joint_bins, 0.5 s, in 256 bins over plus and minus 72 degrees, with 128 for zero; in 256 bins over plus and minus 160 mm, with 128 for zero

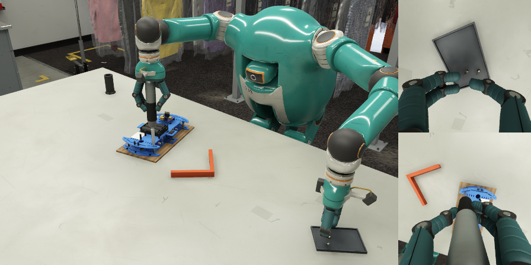R joints 115 38 -59 64 84 -105 110, 617 -74 182, 2 0 -100, 50 -87 1, 21, tips 0 -19 145, 12 20 146, -12 18 146. L joints 90 78 -68 58 -84 81 15, 583 514 27, 0 0 -100, 97 25 0, 14, tips 0 16 130, 12 -15 130, -12 -15 130. Torso joints 375. Base. Camera 1273 739 651, -64 -60 -48, -68 73 0

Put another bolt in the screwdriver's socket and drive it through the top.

128 128 128 128 128 128 128 12 128 128 128 128 128 128 128 128 128 128 128 128 128 128 128 128 28 128 128 128 128 128 128 128 128 128 128 128 128 128
